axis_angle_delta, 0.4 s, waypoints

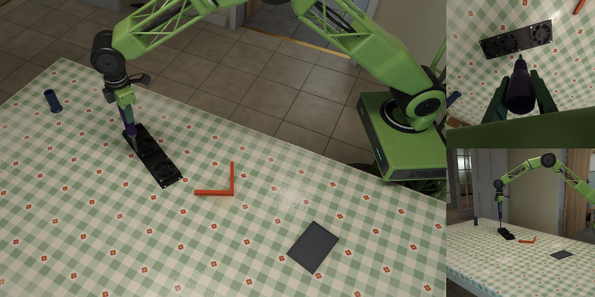R 1009 70 235, 0 1 -100, -55 84 1, 37. Base. Camera 755 890 1084, -3 -62 -78, -100 5 0

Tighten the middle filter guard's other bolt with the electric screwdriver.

position: -1.1 -0.7 -2.2; gripper: 2.7
